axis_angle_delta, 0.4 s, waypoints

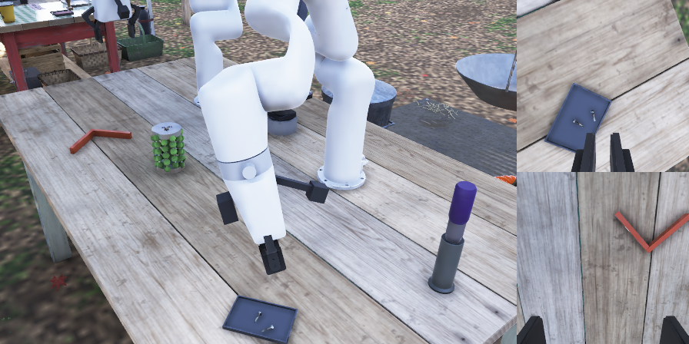R 381 -309 291, 0 0 -100, 100 0 0, 89. L 511 618 160, -12 25 -96, 45 88 17, 12. Camera 860 1068 644, -50 -70 -51, -81 59 0

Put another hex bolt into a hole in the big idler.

right position: 0.0 0.0 0.0; rotation: 0.06 0.99 -0.14 0.1
left position: -0.4 0.9 -11.6; rotation: -0.65 -0.05 0.76 17.0
